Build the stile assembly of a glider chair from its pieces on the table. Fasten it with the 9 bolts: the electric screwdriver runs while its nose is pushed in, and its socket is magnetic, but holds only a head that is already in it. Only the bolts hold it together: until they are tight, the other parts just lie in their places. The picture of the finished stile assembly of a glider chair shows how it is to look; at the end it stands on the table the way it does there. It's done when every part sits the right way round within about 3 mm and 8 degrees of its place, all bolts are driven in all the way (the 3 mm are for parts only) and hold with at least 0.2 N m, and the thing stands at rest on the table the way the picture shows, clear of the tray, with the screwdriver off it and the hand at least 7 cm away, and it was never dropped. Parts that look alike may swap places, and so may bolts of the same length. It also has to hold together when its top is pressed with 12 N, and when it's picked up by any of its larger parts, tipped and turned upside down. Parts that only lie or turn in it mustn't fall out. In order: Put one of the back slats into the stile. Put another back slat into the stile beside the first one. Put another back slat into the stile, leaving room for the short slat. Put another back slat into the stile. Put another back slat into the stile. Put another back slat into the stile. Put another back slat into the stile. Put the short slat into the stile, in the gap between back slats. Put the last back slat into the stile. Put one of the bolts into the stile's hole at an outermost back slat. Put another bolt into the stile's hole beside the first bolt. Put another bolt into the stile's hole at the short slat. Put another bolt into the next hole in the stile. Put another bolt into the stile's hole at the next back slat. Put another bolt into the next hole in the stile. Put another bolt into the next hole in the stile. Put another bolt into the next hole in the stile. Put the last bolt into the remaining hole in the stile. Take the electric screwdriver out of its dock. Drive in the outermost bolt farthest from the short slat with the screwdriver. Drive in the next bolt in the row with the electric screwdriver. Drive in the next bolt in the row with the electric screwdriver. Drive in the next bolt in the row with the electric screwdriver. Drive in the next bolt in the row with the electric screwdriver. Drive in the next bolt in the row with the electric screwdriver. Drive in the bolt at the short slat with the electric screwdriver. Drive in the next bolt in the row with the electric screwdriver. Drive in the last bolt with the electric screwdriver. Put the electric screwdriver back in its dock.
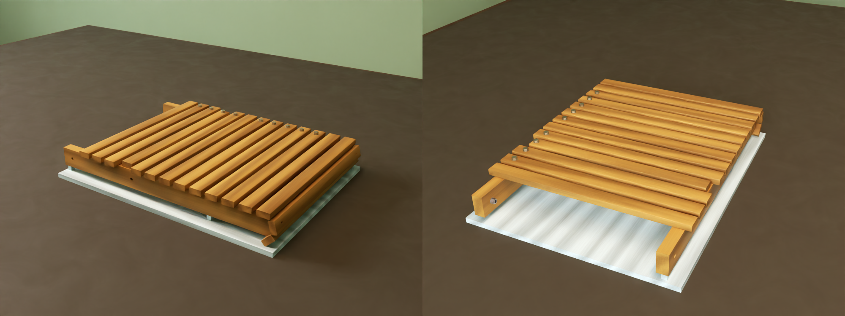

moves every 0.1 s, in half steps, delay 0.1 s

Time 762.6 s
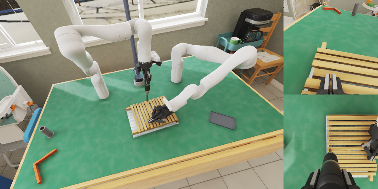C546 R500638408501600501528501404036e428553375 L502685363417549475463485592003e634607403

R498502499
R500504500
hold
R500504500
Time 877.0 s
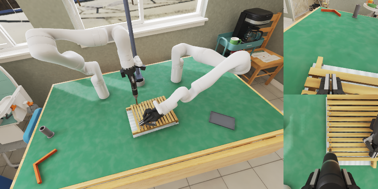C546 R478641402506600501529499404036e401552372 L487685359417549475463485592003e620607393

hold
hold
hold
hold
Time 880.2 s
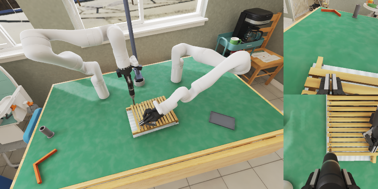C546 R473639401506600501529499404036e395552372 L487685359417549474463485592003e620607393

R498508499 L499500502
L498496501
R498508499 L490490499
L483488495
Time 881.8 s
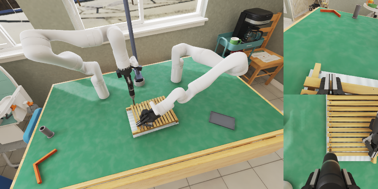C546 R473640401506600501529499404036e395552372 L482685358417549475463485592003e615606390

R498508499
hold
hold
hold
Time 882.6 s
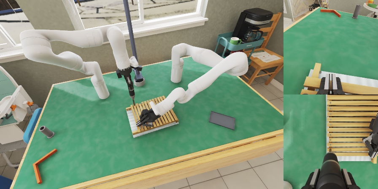C546 R473640400506600501529499404036e395552372 L482685358417549475463485592003e615606390

R498508499
hold
hold
hold
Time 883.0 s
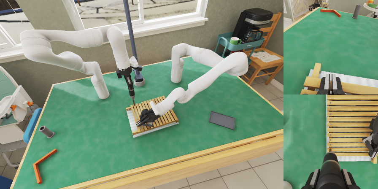C546 R473640400506600501529499404036e395552371 L482685358417549475463485592003e615606390

hold
R498508499
R500508500
hold
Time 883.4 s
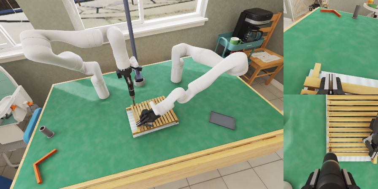C546 R473640400506600501529499404036e395553371 L482685358417549475463485592003e615606390

hold
hold
R498508499
hold
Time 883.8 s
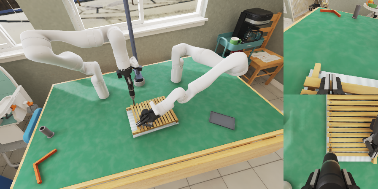C546 R473641401506600501529499404036e396553371 L482685358417549475463485592003e615606390

hold
hold
R498508499
hold
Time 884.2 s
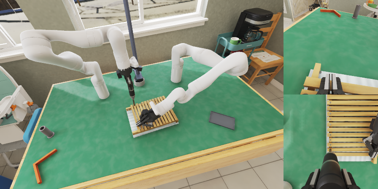C546 R473641400506600501529499404036e395552371 L482685358417549475463485592003e615606390

hold
hold
hold
hold
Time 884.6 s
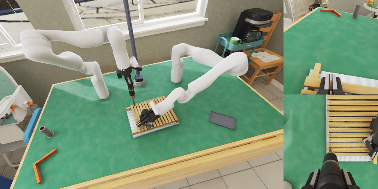C546 R473641400506600501529500404036e395553371 L482685358417549475463485592003e615606390

hold
hold
hold
hold
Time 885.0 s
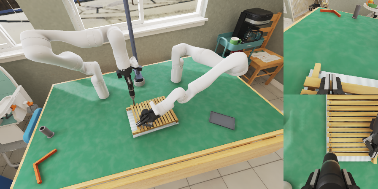C546 R473641400506600501529500404036e395553371 L482685358417549475463485592003e615606390

hold
hold
hold
hold
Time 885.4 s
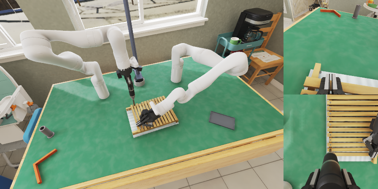C546 R473641400506600501529500404036e395553371 L482685358417549475463485592003e615606390

hold
hold
hold
hold
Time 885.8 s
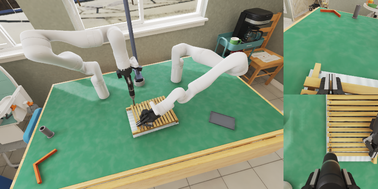C546 R473641400506600501529500404036e395553371 L482685358417549475463485592003e615606390

hold
hold
hold
hold
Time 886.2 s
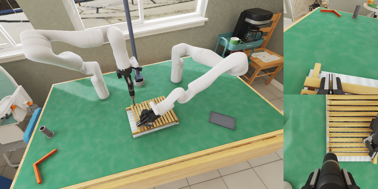C546 R473641400506600501529500404036e395553371 L482685358417549475463485592003e615606390

hold
hold
hold
hold
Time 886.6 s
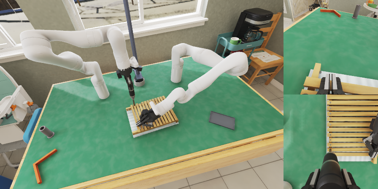C546 R473641400506600501529500404036e395553371 L482685358417549475463485592003e615606390

hold
hold
hold
hold
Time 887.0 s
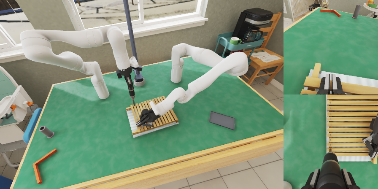C546 R473641400506600501529500404036e395553371 L482685358417549475463485592003e615606390

hold
hold
hold
hold
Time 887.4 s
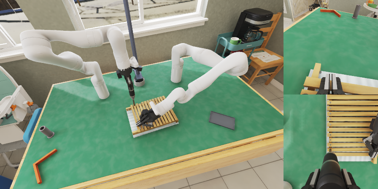C546 R473641400506600501529500404036e395553371 L482685358417549475463485592003e615606390

hold
hold
hold
hold
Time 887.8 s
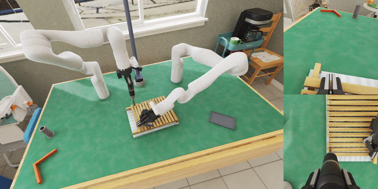C546 R473641400506600501529500404036e395553371 L482685358417549475463485592003e615606390

hold
hold
hold
hold
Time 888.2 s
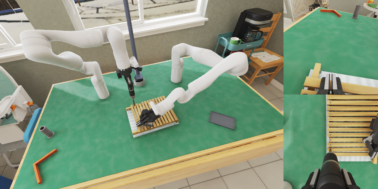C546 R473641400506600501529500404036e395553371 L482685358417549475463485592003e615606390

hold
hold
hold
hold
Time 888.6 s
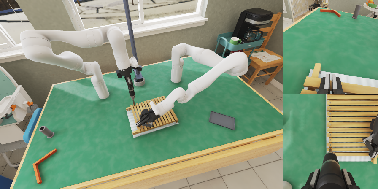C546 R473641400506600501529500404036e395553371 L482685358417549475463485592003e615606390

hold
hold
hold
hold
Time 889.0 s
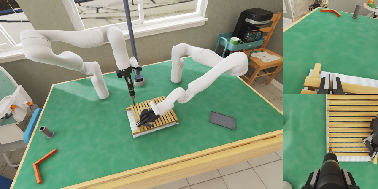C546 R473641400506600501529500404036e395553371 L482685358417549475463485592003e615606390

hold
hold
hold
hold
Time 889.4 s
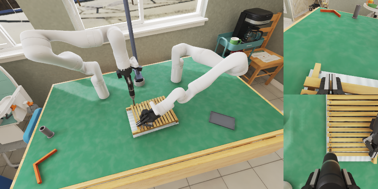C546 R473641400506600501529500404036e395553371 L482685358417549475463485592003e615606390

hold
hold
hold
hold
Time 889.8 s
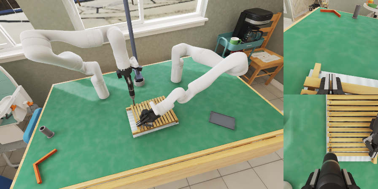C546 R473641400506600501529500404036e395553371 L482685358417549475463485592003e615606390

hold
hold
hold
hold
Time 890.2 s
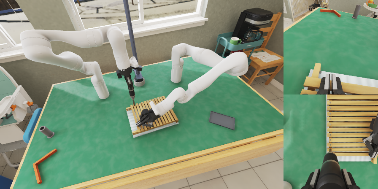C546 R473641400506600501529500404036e395553371 L482685358417549475463485592003e615606390

hold
hold
hold
hold
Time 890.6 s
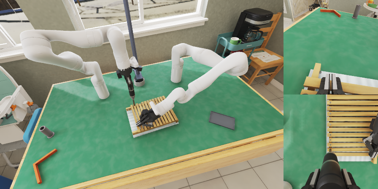C546 R473641400506600501529500404036e395553371 L482685358417549475463485592003e615606390

hold
hold
hold
hold
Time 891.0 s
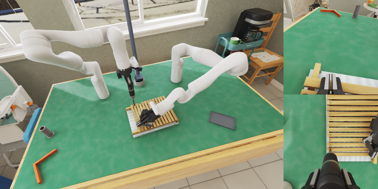C546 R473641400506600501529500404036e395553371 L482685358417549475463485592003e615606390

hold
hold
hold
hold
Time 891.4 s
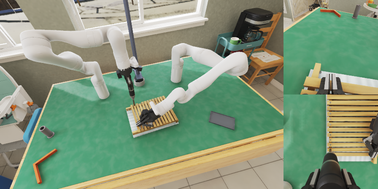C546 R473641400506600501529500404036e395553371 L482685358417549475463485592003e615606390

hold
hold
hold
hold
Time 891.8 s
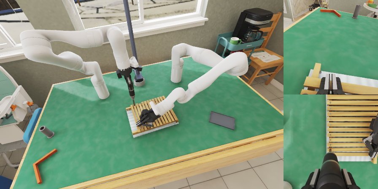C546 R473641400506600501529500404036e395553371 L482685358417549475463485592003e615606390

hold
hold
hold
hold
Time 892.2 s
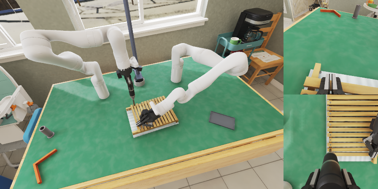C546 R473641400506600501529500404036e395553371 L482685358417549475463485592003e615606390

hold
hold
hold
hold
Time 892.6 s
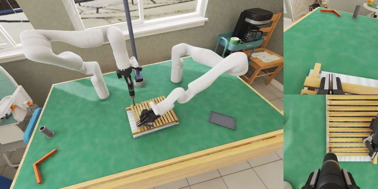C546 R473641400506600501529500404036e395553371 L482685358417549475463485592003e615606390

hold
hold
hold
hold
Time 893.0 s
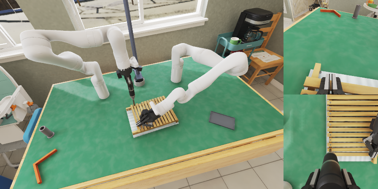C546 R473641400506600501529500404036e395553371 L482685358417549475463485592003e615606390

hold
hold
hold
hold
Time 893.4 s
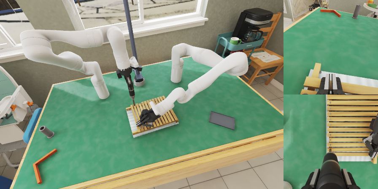C546 R473641400506600501529500404036e395553371 L482685358417549475463485592003e615606390

hold
hold
hold
hold
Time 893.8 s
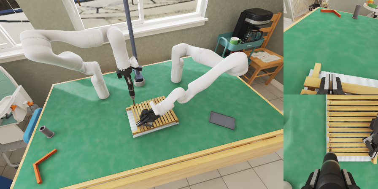C546 R473641400506600501529500404036e395553371 L482685358417549475463485592003e615606390

hold
hold
hold
hold
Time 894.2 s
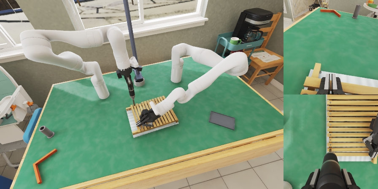C546 R473641400506600501529500404036e395553371 L482685358417549475463485592003e615606390

hold
hold
hold
hold
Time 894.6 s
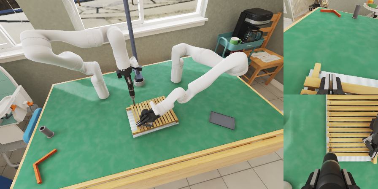C546 R473641400506600501529500404036e395553371 L482685358417549475463485592003e615606390

hold
hold
hold
hold
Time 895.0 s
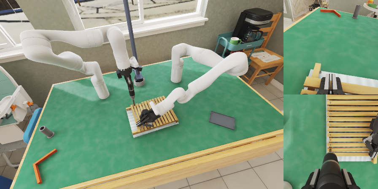C546 R473641400506600501529500404036e395553371 L482685358417549475463485592003e615606390

hold
hold
hold
hold
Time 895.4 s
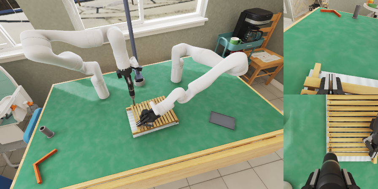C546 R473641400506600501529500404036e395553371 L482685358417549475463485592003e615606390

hold
hold
hold
hold
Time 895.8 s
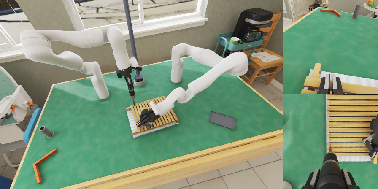C546 R473641400506600501529500404036e395553371 L482685358417549475463485592003e615606390

hold
hold
hold
hold
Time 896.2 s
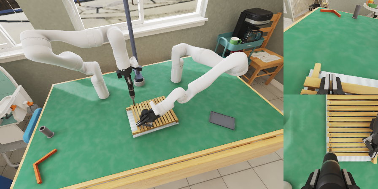C546 R473641400506600501529500404036e395553371 L482685358417549475463485592003e615606390

hold
hold
hold
hold
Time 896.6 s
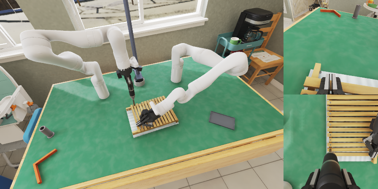C546 R473641400506600501529500404036e395553371 L482685358417549475463485592003e615606390

hold
hold
hold
hold
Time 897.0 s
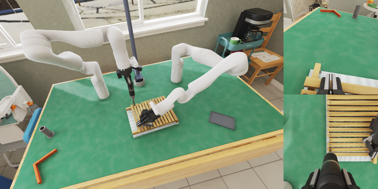C546 R473641400506600501529499404036e395553371 L482685358417549475463485592003e615606390

hold
hold
hold
hold
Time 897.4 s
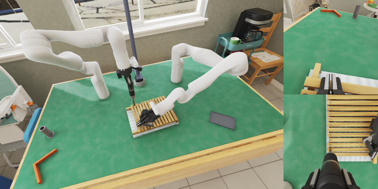C546 R473641400506600501529499404036e395553371 L482685358417549475463485592003e615606390

hold
R498506499
R498504499
R498500499
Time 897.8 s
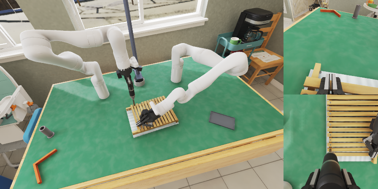C546 R473640400506600501529499404036e395553371 L482685358417549475463485592003e615606390

R498494499
R498490499
R498484499
R498474499
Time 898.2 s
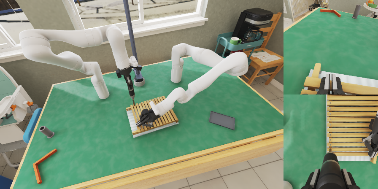C546 R473639400507600501529499404036e394552372 L482685358417549475463485592003e615606390

R498468499499502502500
R490468497500508500500
R478468496502516501500
R462470489502528501500 L500502500
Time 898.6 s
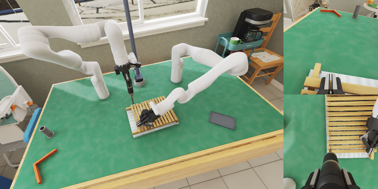C546 R471633400506600501525499403036e393550374 L482685358417549475463485592003e615606390

R447472483502538501500e435488529 L501496498501500498508
R430478476503550503500 L502488499501502498500
R416486472505560504500 L506476502500504500523
R407488469503564503500 L517468505499510498500
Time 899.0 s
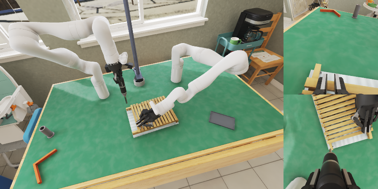C546 R459628396506600501494502400036e379547381 L482683358417550476464485592018e615604390

R402486470503566505500 L531462509497520495516
R413488475503560505500 L540464507495526495500e518450530
R427490479503552503500 L545470509497528495500
R437492480501546502500 L545472511497530495516
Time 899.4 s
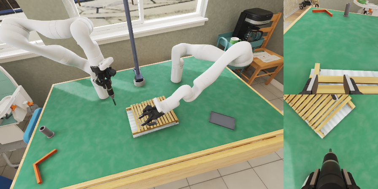C546 R440626391504600501451503413036e360546395 L488676360416552486477488597043e618596395

R441492479501542502500 L549474510495532495500
R447494481501538502500 L548480514497534495500
R451494482501536502500 L551480510497534495500e514502510
R451494482501536502500 L551480512497534497516
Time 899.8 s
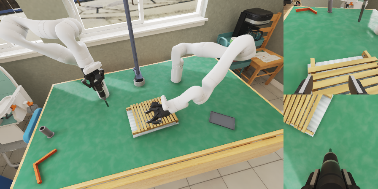C546 R428625386504600501427503432036e351546406 L498671362417555503498492600059e621590399

R447494483501536502500 L552480513497534497500
R444494484501538502500e471506537 L552480513498534499500
R444494484501538502500 L552478513498536499500
R445494482501538502500 L552480515498536501510
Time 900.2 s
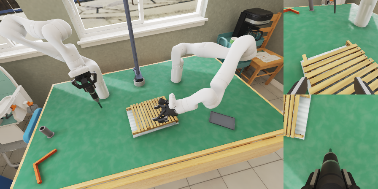C546 R417624383503600501411503454036e345546414 L509666365420557521522494597075e623591401

R441492481501540502500 L554478515498538501500e484506485
R438490482499542502500 L556478516499538502500e472496482
R435490479499546504500 L556474516499540504500
R424490474501554504500 L559478519499540504500
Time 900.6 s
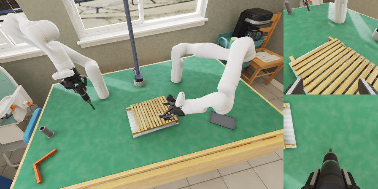C546 R404623379502600501402502482036e340546423 L521661368427556540546497589085e621592399

R413488471501564504500 L557482518499538504500
R404488471499568502500 L546484513501532504500
R403488468499568504500 L530488511501524504500
R401488468499568504500e510490532 L515496506501514502500
